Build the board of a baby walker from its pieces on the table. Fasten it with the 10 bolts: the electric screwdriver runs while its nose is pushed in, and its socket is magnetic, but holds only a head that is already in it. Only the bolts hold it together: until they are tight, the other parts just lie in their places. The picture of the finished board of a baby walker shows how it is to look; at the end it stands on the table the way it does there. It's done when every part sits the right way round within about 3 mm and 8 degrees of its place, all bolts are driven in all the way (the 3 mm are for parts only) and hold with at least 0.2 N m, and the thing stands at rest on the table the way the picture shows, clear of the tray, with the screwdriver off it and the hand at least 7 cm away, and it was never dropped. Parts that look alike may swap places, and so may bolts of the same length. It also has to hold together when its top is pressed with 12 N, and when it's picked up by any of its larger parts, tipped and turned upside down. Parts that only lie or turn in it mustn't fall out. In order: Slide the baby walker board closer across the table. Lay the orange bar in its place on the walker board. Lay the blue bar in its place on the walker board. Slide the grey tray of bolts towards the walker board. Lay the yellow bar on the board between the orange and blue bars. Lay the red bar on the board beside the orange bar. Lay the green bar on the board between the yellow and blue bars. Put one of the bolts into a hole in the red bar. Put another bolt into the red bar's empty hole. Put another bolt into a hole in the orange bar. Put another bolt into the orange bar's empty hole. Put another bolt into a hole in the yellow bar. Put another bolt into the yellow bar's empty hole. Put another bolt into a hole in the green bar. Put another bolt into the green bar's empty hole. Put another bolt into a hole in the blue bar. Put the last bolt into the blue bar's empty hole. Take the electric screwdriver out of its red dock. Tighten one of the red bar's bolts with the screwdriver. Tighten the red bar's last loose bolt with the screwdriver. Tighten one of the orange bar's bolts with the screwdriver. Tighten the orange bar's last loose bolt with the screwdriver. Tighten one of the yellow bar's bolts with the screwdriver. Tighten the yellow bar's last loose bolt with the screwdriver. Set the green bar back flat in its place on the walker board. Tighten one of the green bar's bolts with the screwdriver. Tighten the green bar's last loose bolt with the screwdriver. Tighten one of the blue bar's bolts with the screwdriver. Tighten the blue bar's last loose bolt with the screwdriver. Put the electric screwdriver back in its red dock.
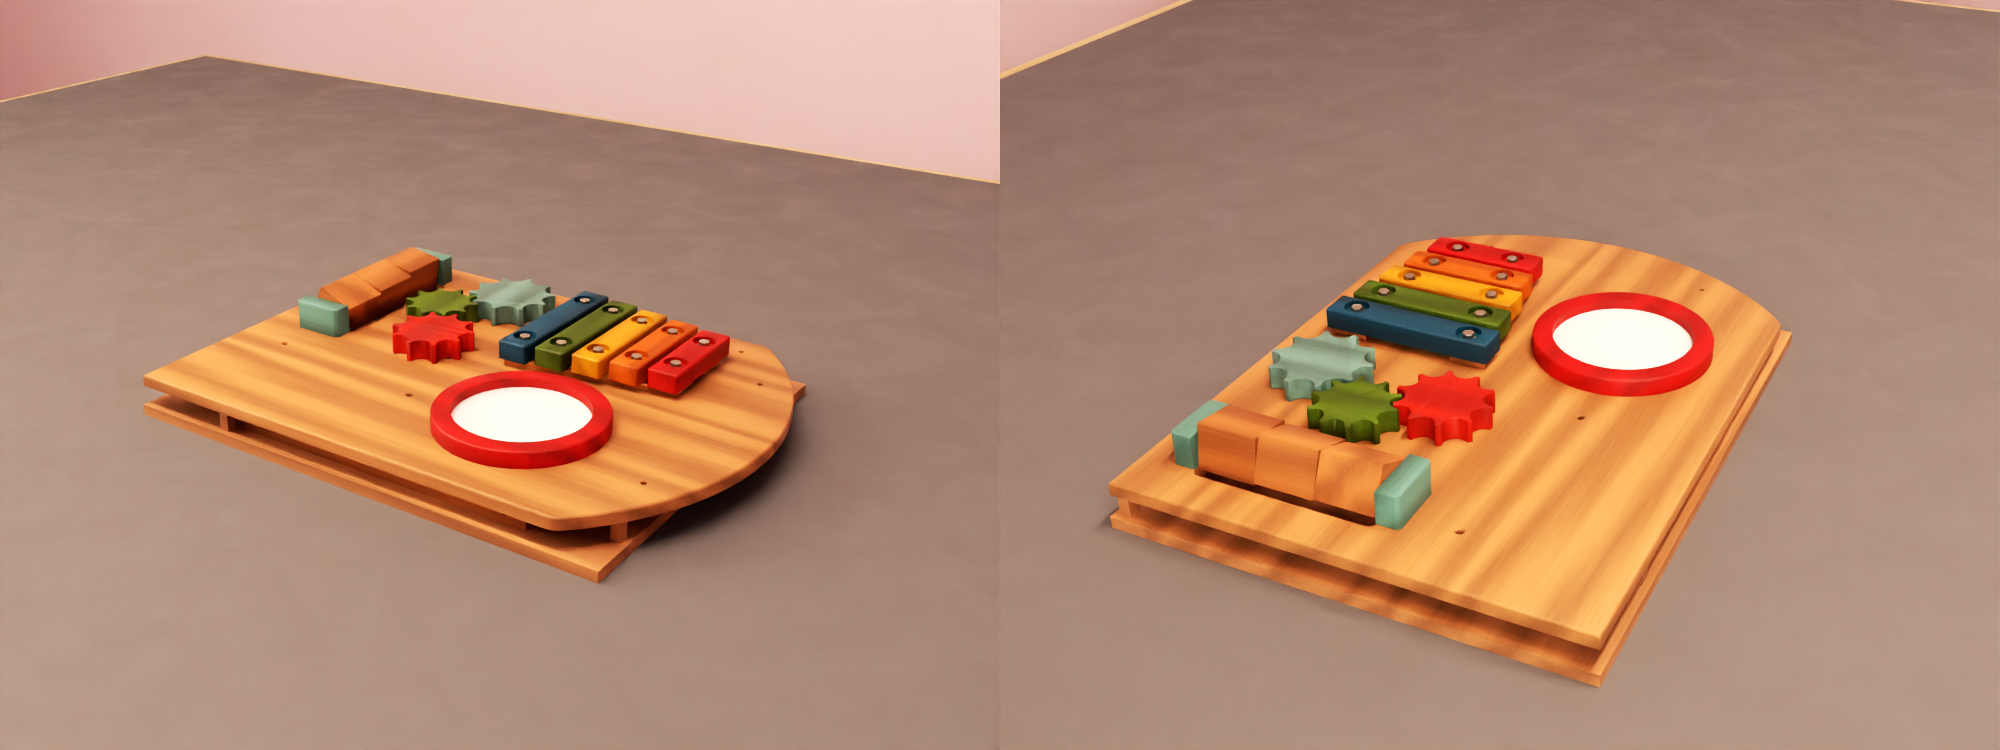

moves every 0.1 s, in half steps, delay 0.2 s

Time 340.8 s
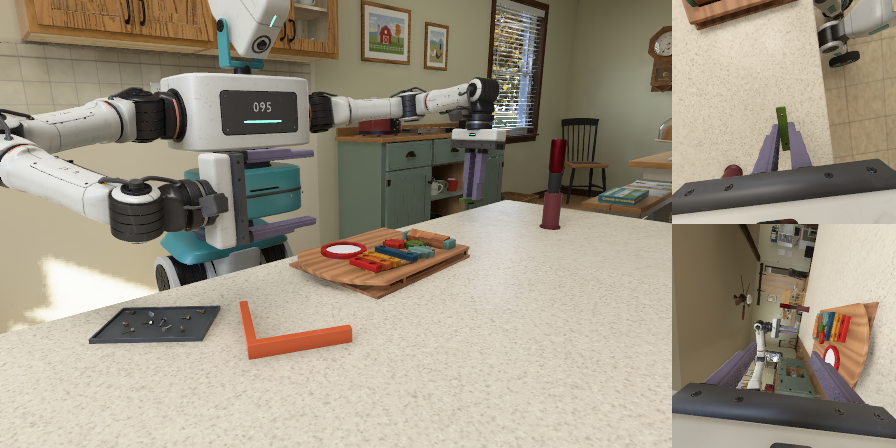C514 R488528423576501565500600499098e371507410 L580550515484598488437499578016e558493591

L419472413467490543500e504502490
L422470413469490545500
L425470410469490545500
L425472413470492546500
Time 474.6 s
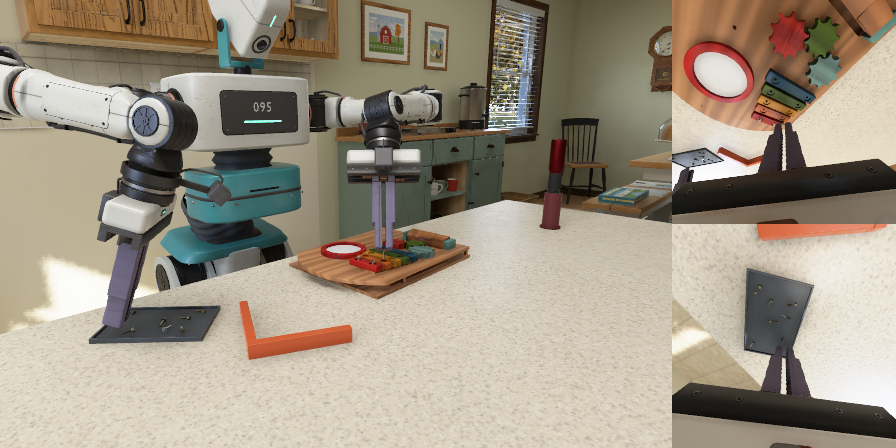C514 R424564379465594496510499400008e378486408 L518555423497585448600499491006e555495526

R500500500
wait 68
R500504500 L500502500
R502508501 L498506499
R502512501 L500508497
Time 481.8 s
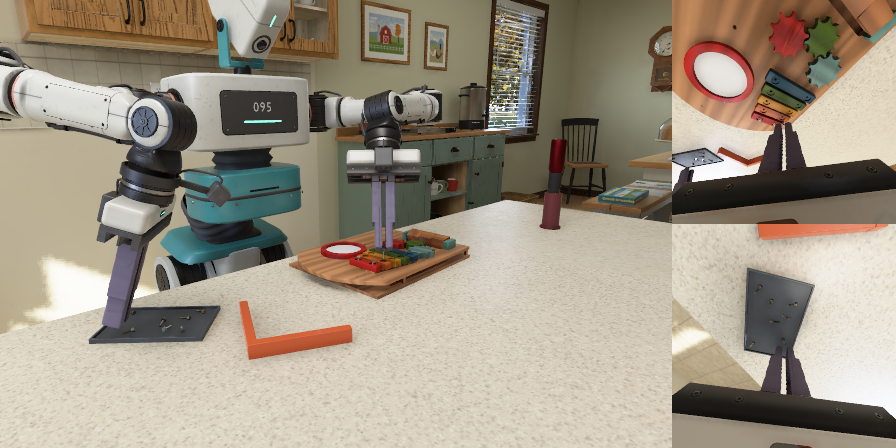C514 R424564379466594496510499400008e378486408 L518555423497585448600499491006e555495526

R503514500500502500500 L500508497
R503514500 L501506498
R500510500 L500504500
R499506502 L500502500
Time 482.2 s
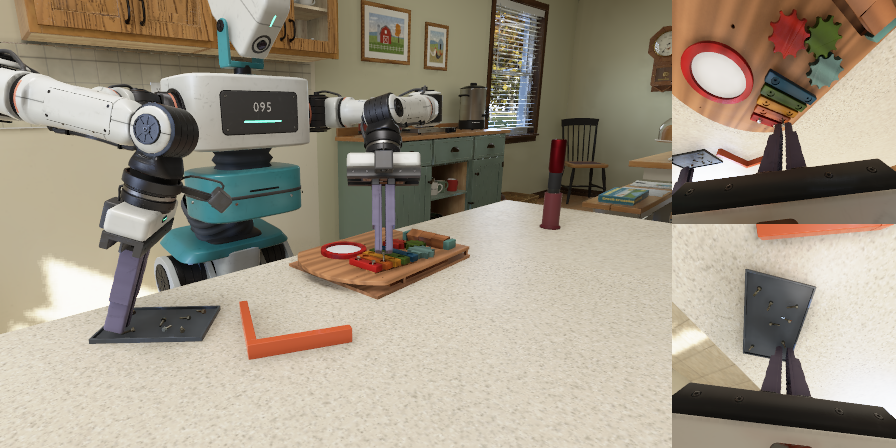C514 R424567380465594496509499400008e379487408 L518557423497585448600499491006e554496525

L498502499
R500502500
L499504502
hold
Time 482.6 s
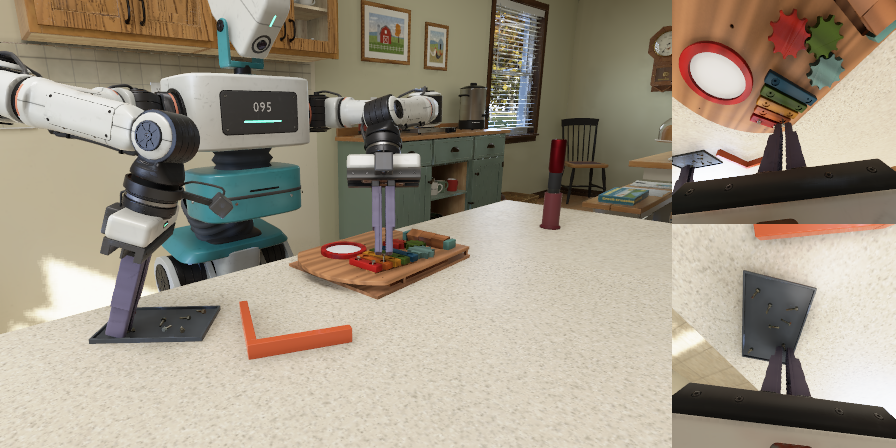C514 R424568380466594496509499400008e378488408 L518557423497585448600499491006e554496525

hold
hold
hold
hold
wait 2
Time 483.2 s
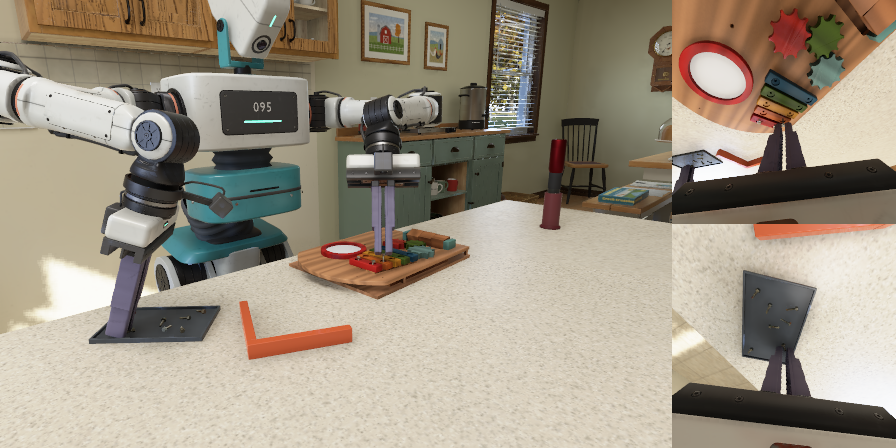C514 R424568380466594496509499400008e379488408 L518557423497585448600498491006e554496525

hold
hold
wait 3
L500502500
hold
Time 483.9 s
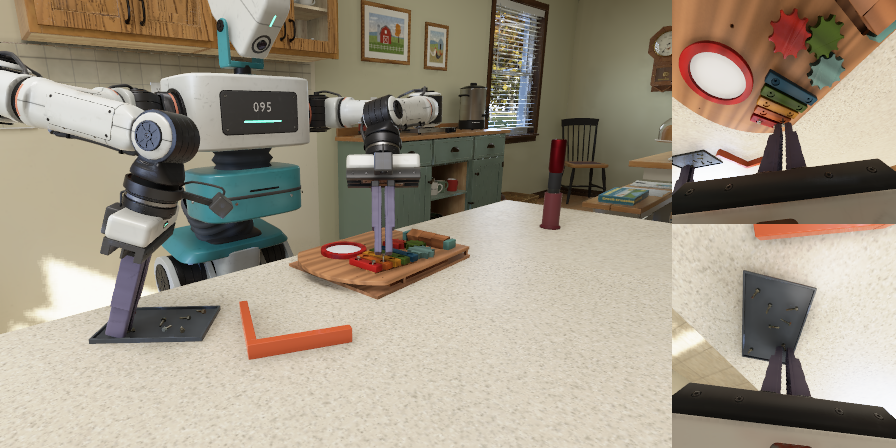C514 R424568380466594496509499400008e379488408 L518557423497585448600498491006e554496525

L500502503
hold
L501502498
hold
hold
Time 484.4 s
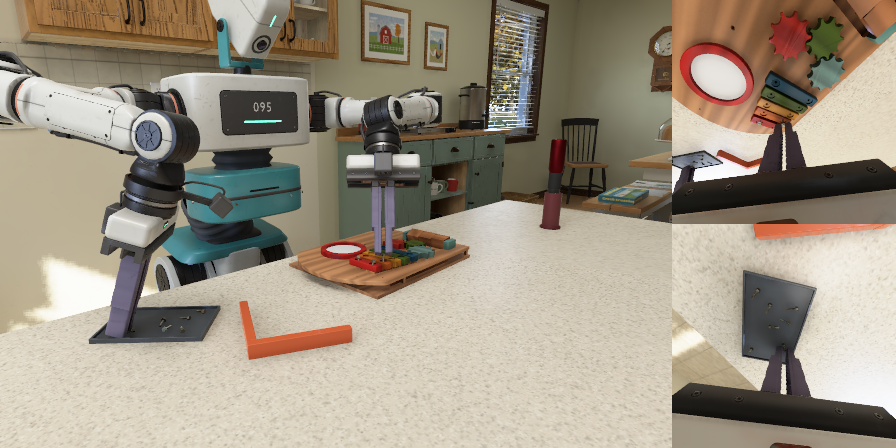C514 R424568380465594496509499400008e379488408 L518557423497585448600499491006e554497525

hold
hold
hold
hold
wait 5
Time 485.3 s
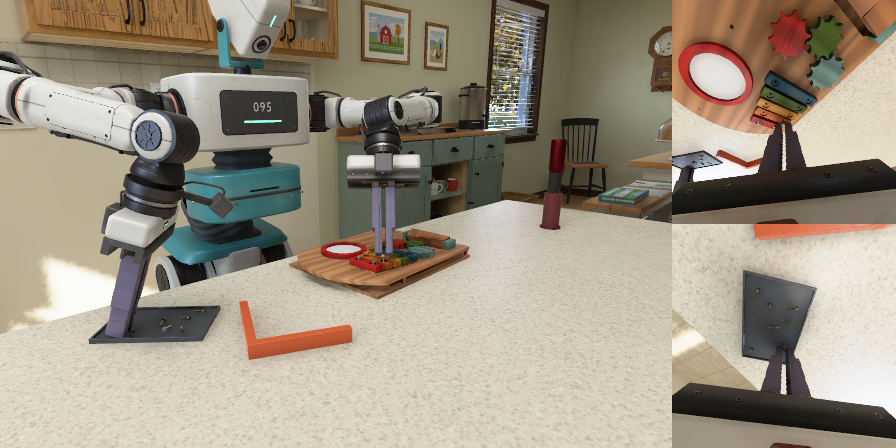C514 R424568380465594496509499400008e379488408 L518557423497585448600499491006e554497525

L500502500
L498504499
L497506500
R498502499500500500497 L499506502500500500515
L500504500500500500504
hold
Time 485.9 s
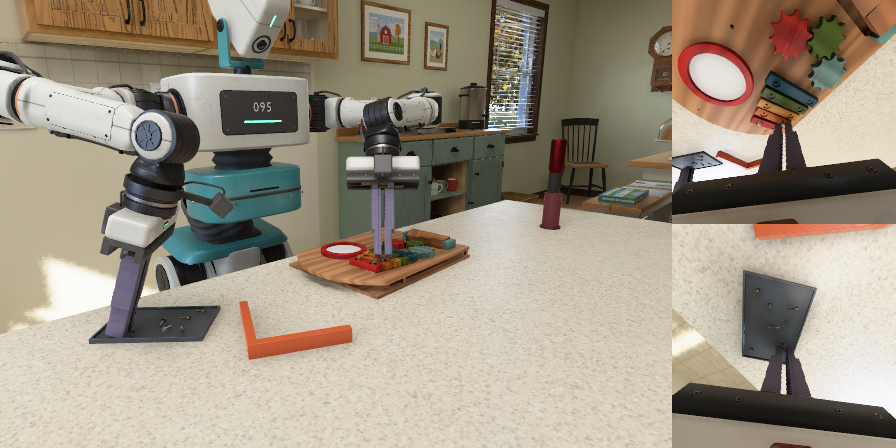C514 R424568380466594496509499400008e379488408 L518558423497585448600499491006e554497525

hold
R500502500500500500497 L500500500500500500495
hold
hold
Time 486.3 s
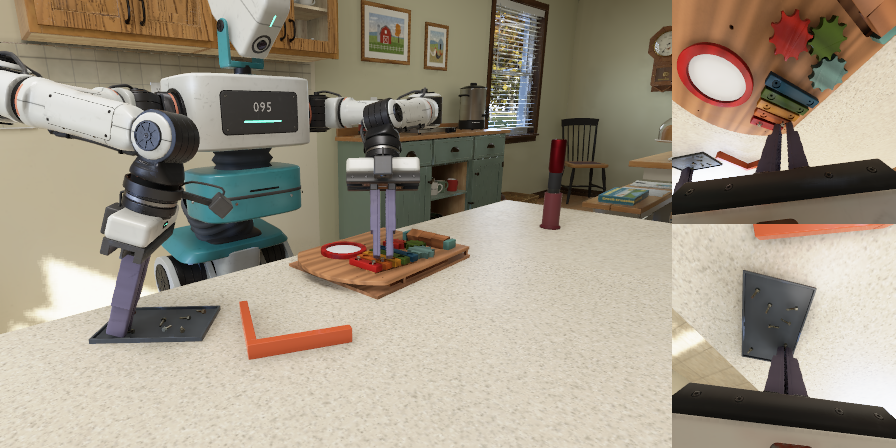C514 R424568380466594496509499400002e378488408 L518558423497585448600499491010e554497525

R500494500500500500504 L500494500
R500482500 L500484500500500500496
R506462502504496498500 L493468502501500498500
R515442510511490494500 L482452503501502496497
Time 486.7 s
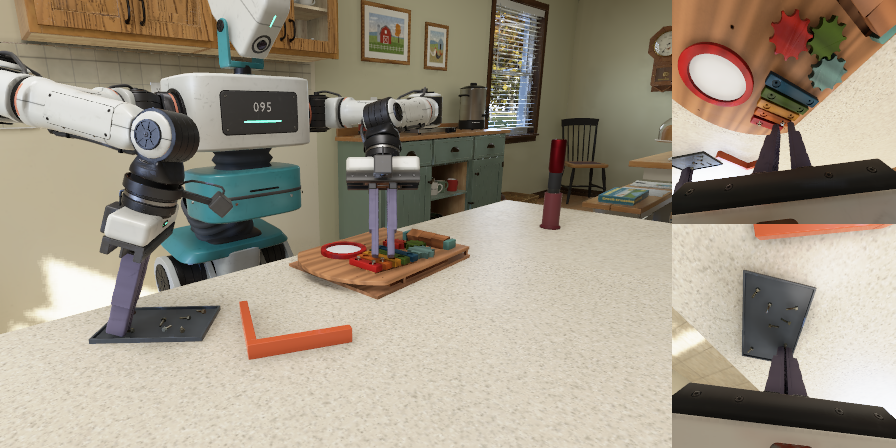C514 R424566380466594496509499400002e378487408 L518557423497585448600499491015e554496525

R533446521523480483500 L458450503499508489500
R555468532538468472500 L428462503497514482504
R568484538546460463500 L414474501497516476500
R571486541543456457500 L413478499498516475500
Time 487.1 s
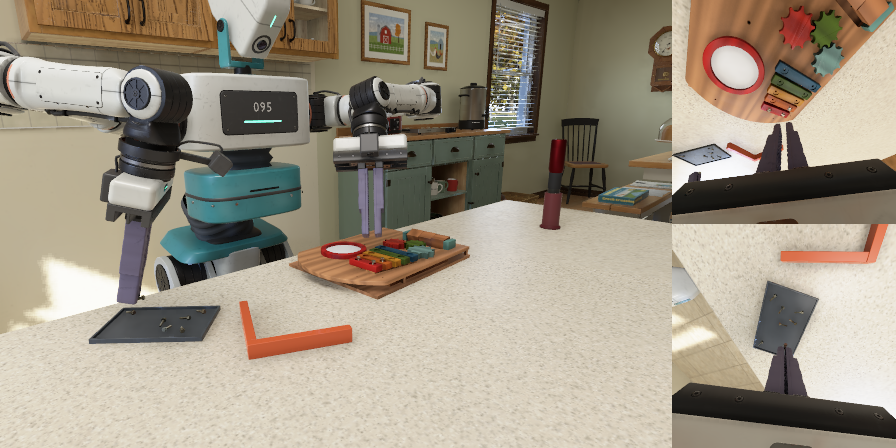C514 R433556385480597512529517406002e378485409 L506546424502585447598488484013e551490521

R568486541538458454500 L416478498498516477500
R568486541538458451500 L419478501500516479500
R569484539535460448500 L432482502500514482500
R568482538530462444500e511522496 L446488501499510486504
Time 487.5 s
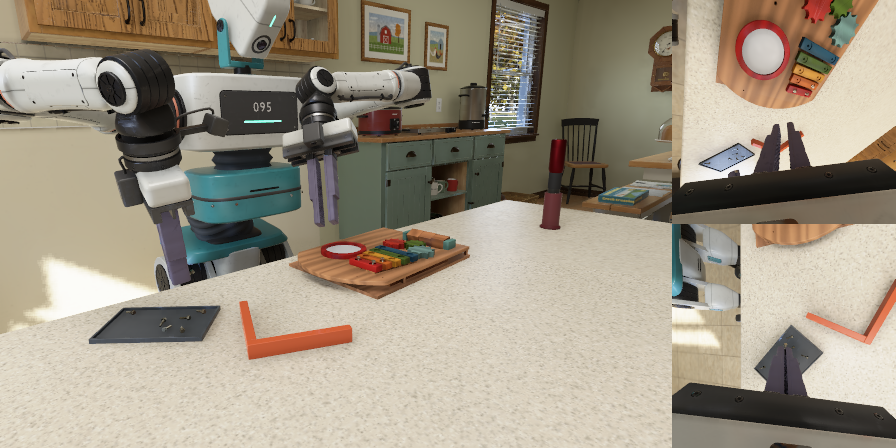C514 R447553393503594535561526425002e380489408 L490542424509584446593473474013e541482509

R569482537527464441500 L463492500501506490500e470484479
R569478537524464439500 L477494502501504493500
R569480539521468436500 L487494502
R566482540520472435500 L495500503500502500500
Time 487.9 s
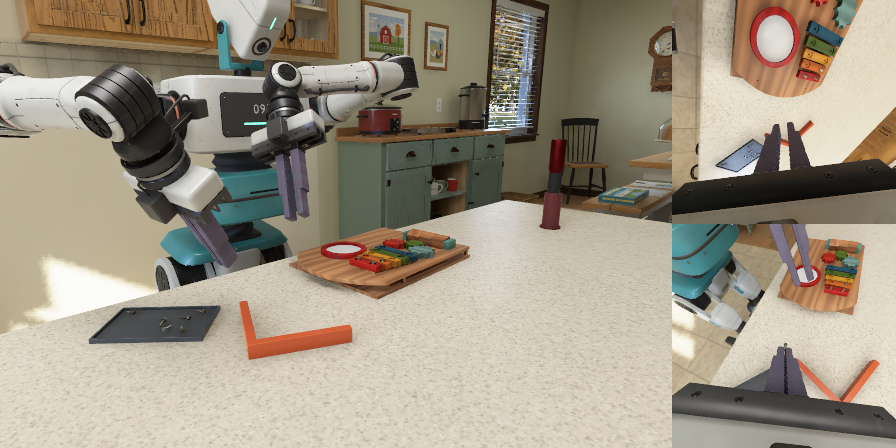C514 R462548401528576558587506451002e383495407 L481540424514583445588465469017e533478504

R564486545517476441500 L500500500
R562496560512482450500
R551504563508490464500
R536510553505496483500 L500500500500500500503
